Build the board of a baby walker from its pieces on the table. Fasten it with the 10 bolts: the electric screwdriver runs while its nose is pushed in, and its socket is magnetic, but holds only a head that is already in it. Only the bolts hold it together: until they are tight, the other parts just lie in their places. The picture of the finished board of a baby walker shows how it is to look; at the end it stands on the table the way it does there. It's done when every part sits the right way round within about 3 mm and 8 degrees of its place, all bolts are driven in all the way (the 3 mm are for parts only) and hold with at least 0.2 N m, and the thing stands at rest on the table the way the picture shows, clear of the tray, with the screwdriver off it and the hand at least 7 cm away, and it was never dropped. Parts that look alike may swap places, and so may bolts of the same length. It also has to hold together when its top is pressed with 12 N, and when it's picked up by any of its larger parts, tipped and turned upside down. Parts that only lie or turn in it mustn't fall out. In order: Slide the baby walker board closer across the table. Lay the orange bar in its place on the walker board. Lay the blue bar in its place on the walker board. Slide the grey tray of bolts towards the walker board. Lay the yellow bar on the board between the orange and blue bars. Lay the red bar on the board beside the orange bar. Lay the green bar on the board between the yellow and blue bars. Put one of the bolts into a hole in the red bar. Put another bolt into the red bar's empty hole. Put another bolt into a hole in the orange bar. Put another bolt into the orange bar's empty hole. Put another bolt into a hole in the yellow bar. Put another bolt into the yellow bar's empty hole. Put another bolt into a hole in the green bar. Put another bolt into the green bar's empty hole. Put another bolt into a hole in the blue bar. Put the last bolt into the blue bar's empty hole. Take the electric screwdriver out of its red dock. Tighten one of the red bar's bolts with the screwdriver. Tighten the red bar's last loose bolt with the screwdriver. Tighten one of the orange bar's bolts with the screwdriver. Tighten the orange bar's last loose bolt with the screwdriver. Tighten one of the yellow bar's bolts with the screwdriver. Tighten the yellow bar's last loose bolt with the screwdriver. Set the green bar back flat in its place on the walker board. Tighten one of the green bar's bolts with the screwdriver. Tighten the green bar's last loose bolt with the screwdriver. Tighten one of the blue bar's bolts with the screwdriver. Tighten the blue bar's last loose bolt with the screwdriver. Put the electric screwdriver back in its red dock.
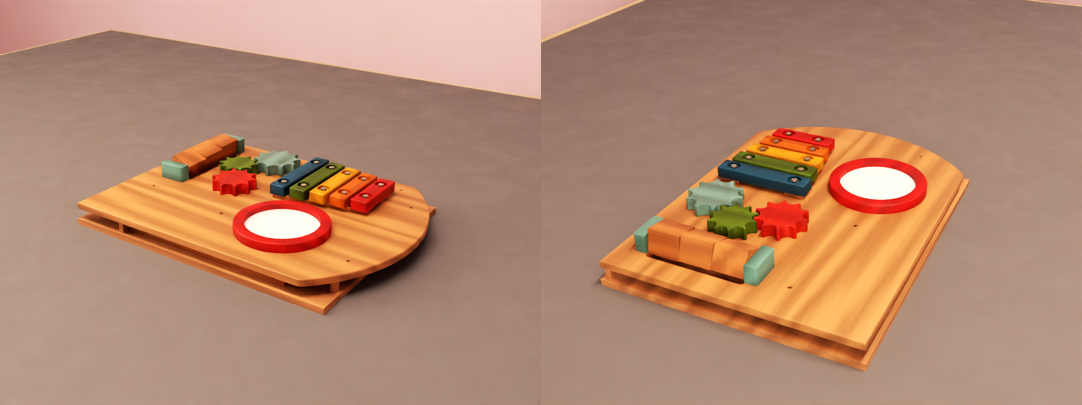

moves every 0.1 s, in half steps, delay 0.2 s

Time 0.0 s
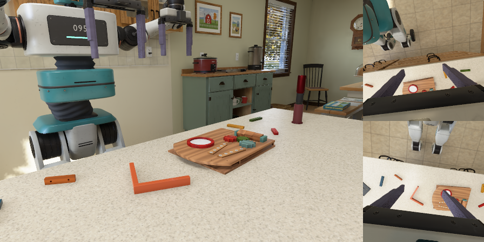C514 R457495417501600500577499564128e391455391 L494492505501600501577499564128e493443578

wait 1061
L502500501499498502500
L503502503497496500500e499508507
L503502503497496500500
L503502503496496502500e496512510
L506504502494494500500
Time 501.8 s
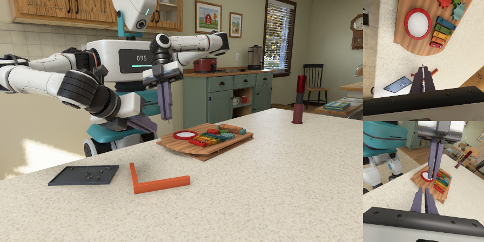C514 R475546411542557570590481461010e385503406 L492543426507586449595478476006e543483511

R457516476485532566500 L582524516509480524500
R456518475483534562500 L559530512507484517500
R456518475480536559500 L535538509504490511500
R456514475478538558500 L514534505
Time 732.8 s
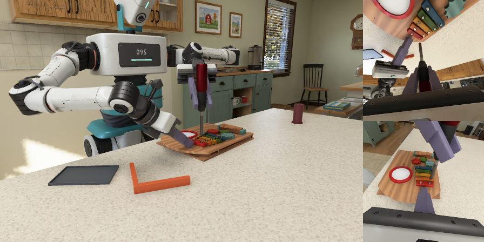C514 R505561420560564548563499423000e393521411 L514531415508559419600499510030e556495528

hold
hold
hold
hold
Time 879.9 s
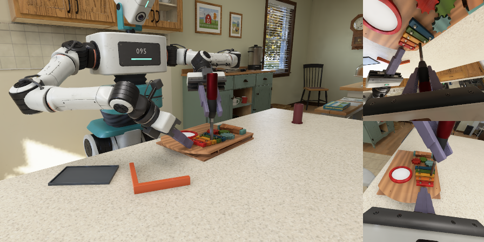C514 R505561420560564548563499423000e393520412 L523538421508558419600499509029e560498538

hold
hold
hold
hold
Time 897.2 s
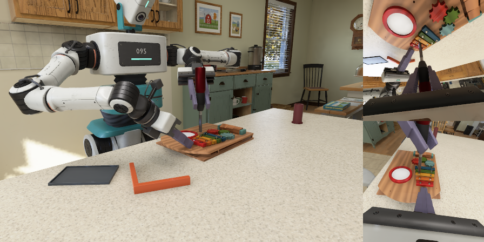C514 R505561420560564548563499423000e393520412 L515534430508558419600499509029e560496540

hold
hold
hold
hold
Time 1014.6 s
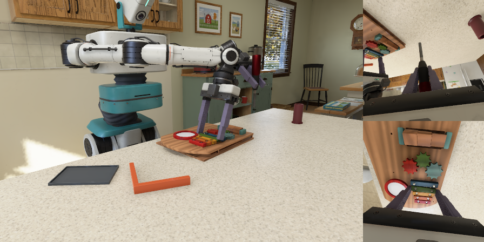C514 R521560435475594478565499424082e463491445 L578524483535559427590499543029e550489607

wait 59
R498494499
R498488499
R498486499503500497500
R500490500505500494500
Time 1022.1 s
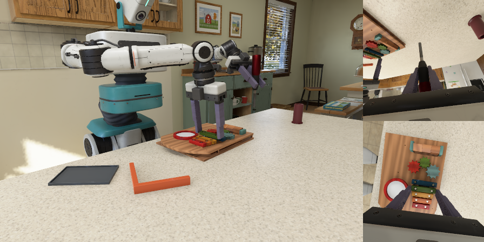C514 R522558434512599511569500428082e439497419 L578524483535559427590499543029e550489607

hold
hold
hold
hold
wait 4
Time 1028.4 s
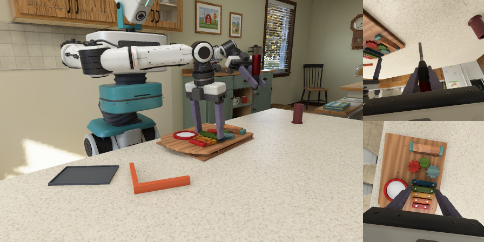C514 R522558434512599511569500428082e439497419 L578524483535559427590499543029e550489607

hold
hold
hold
hold
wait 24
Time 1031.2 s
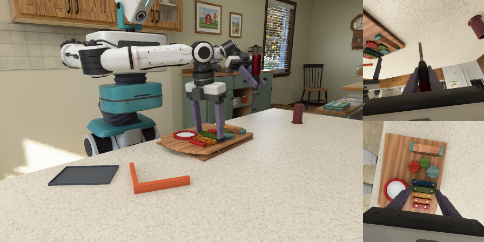C514 R522558434512599511569500428082e439497419 L578524483535559427590499543029e550489607

hold
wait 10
R500500500499500502500
R500502500497500503500
R501504498496500505500
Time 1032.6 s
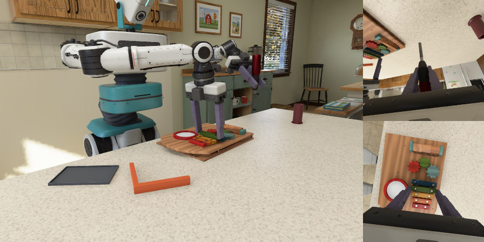C514 R522558434512599511569500428082e439496420 L578524483535559427590499543029e550489607

R501504498495502506500
R500504500495502503500
R498504499
R498504499
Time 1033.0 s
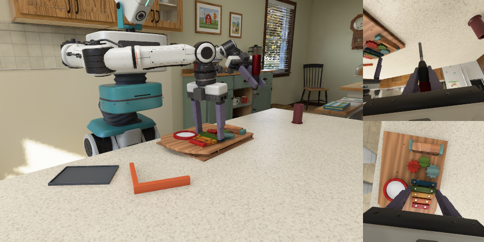C514 R522559434508599507569500427082e441496421 L578524483535559427590499543029e550489607

R500504500
R500504500
R500504500
hold
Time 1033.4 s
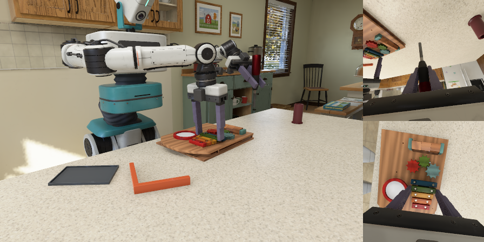C514 R522560434508599507569499427082e441496421 L578524483535559427590499543029e550489607

R500504500
hold
hold
hold
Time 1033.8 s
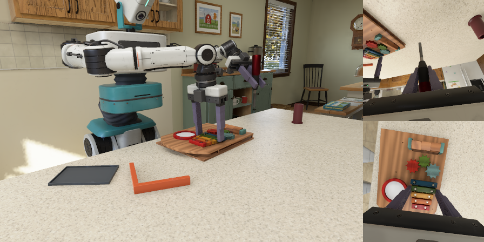C514 R522561434508599507569500427082e441497421 L578524483535559427590499543029e550489607

hold
hold
hold
hold
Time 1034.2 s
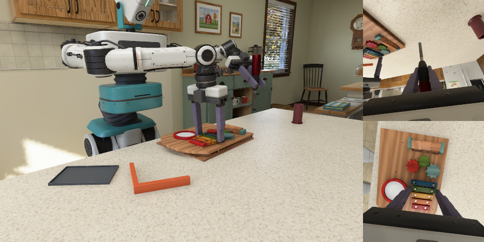C514 R522561434508599507569499427082e441497421 L578524483535559427590499543029e550489607

hold
hold
hold
hold
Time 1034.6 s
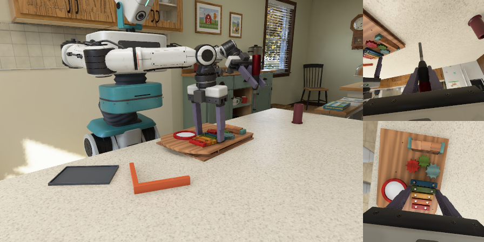C514 R522561434508599507569499427082e441497421 L578524483535559427590499543029e550489607

hold
hold
hold
hold
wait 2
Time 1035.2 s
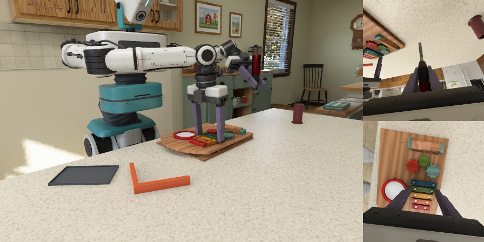C514 R522561434508599507569499427082e441497421 L578524483535559427590499543029e550489607

hold
hold
hold
hold
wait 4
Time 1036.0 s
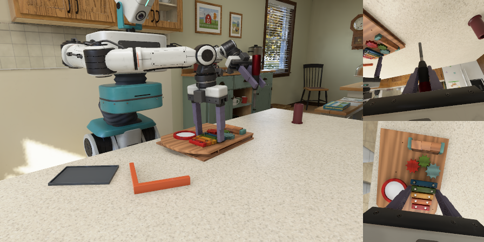C514 R522561434508599507569499427082e441497421 L578524483535559427590499543029e550489607

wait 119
R497500500
hold
R497502500
hold
hold
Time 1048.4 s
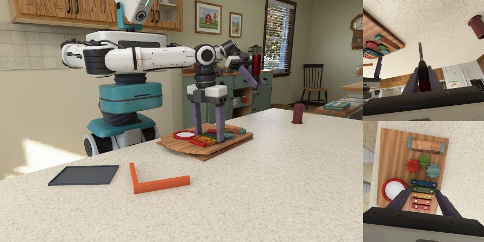C514 R521561434508599507569499427082e441497421 L578524483535559427590499543029e550489607

hold
hold
hold
hold
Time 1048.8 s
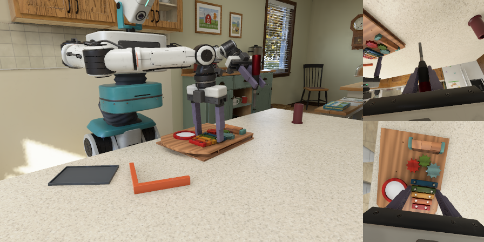C514 R521561434508599507569499427082e441497421 L578524483535559427590499543029e550489607

hold
hold
hold
hold
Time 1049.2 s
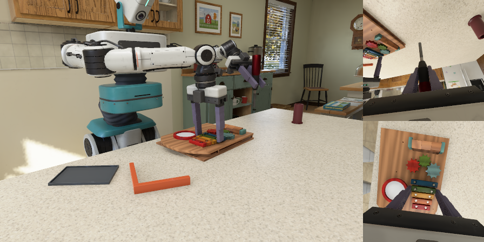C514 R521561434508599507569499427082e441497421 L578524483535559427590499543029e550489607

hold
hold
hold
hold
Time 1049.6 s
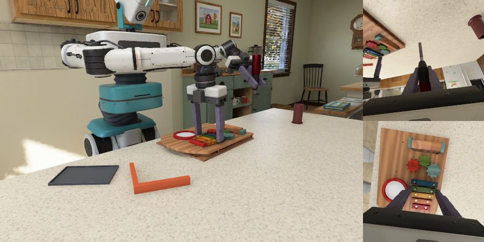C514 R521561434508599507569499427082e441497421 L578524483535559427590499543029e550489607

hold
hold
hold
hold
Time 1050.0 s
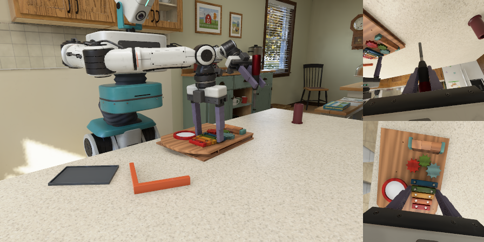C514 R521561434508599507569499427082e441497421 L578524483535559427590499543029e550489607

hold
hold
hold
hold
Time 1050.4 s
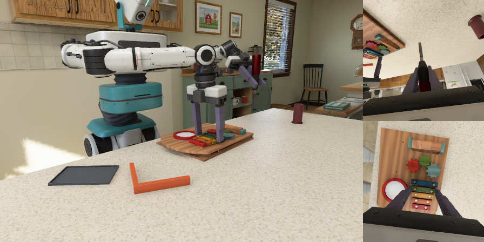C514 R521561434508599507569499427082e441497421 L578524483535559427590499543029e550489607

hold
hold
hold
hold
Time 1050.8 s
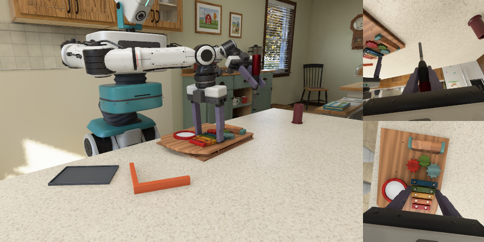C514 R521561434508599507569499427082e441497421 L578524483535559427590499543029e550489607

hold
hold
hold
hold
hold
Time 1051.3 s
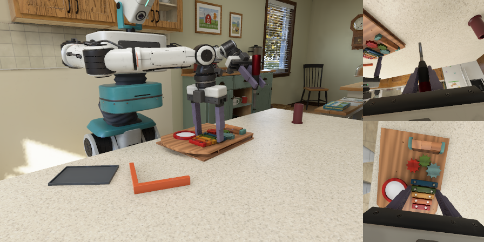C514 R521561434508599507569499427082e441497421 L578524483535559427590499543029e550489607

hold
hold
hold
hold
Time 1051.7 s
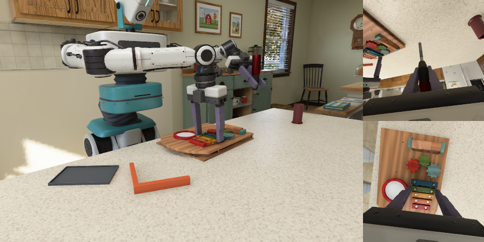C514 R521561434508599507569499427082e441497421 L578524483535559427590499543029e550489607

hold
hold
hold
hold
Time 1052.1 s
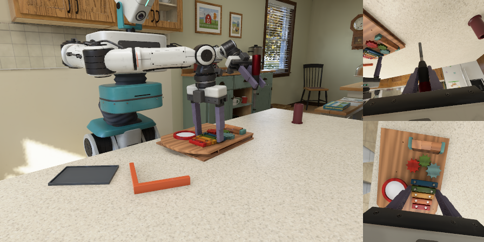C514 R521561434508599507569499427082e441497421 L578524483535559427590499543029e550489607

hold
hold
hold
hold
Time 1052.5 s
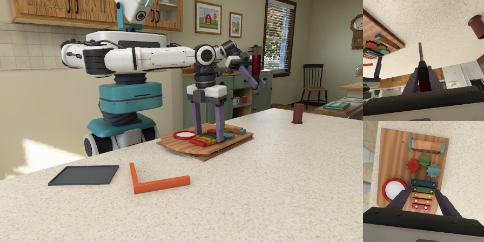C514 R521561434508599507569499427082e441497421 L578524483535559427590499543029e550489607

hold
hold
hold
hold
hold
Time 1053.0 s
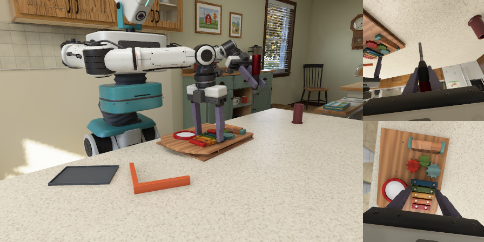C514 R521561434508599507569499427082e441497421 L578524483535559427590499543029e550489607

hold
hold
hold
hold
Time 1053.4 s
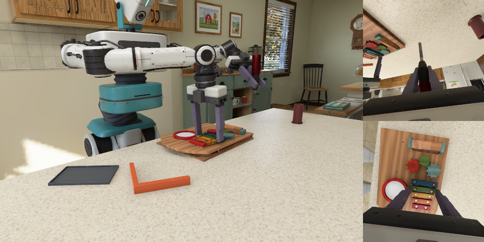C514 R521561434508599507569499427082e441497421 L578524483535559427590499543029e550489607

hold
hold
hold
hold
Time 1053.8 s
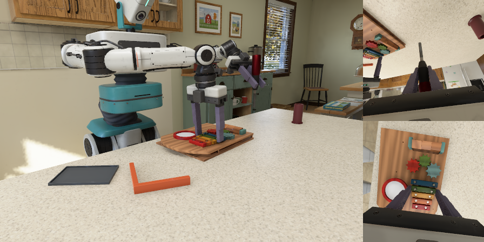C514 R521561434508599507569499427082e441497421 L578524483535559427590499543029e550489607

hold
hold
hold
hold
hold
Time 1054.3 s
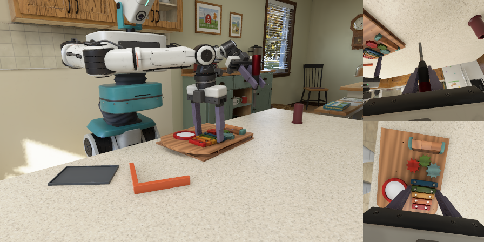C514 R521561434508599507569499427082e441497421 L578524483535559427590499543029e550489607

hold
hold
hold
hold
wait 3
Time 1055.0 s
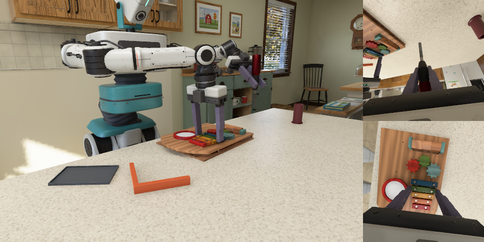C514 R521561434508599507569499427082e441497421 L578524483535559427590499543029e550489607

hold
hold
hold
hold
hold
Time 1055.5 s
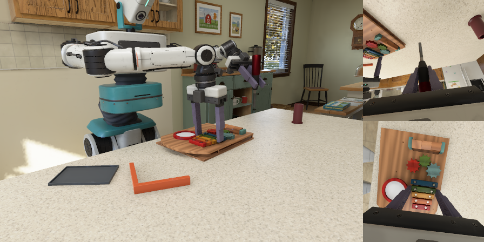C514 R521561434508599507569499427082e441497421 L578524483535559427590499543029e550489607

hold
hold
hold
hold
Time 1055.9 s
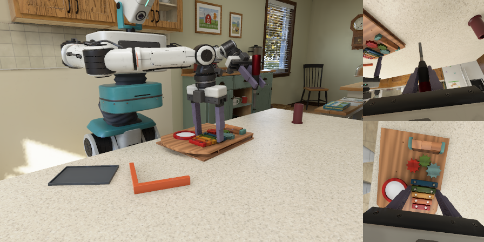C514 R521561434508599507569499427082e441497421 L578524483535559427590499543029e550489607

hold
hold
hold
hold
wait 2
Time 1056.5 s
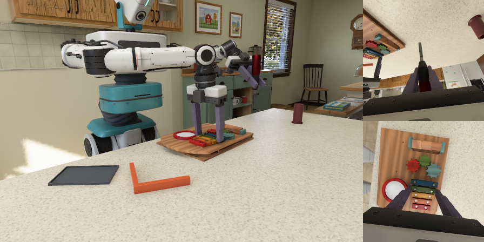C514 R521561434508599507569499427082e441497421 L578524483535559427590499543029e550489607

hold
hold
hold
hold
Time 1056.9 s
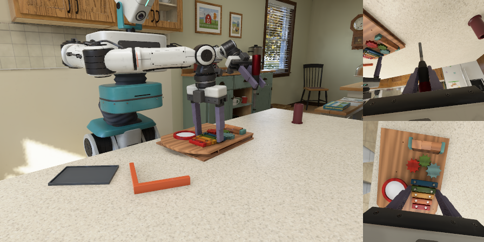C514 R521561434508599507569499427082e441497421 L578524483535559427590499543029e550489607

hold
hold
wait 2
R500500500500500500514
R500500500500500500506
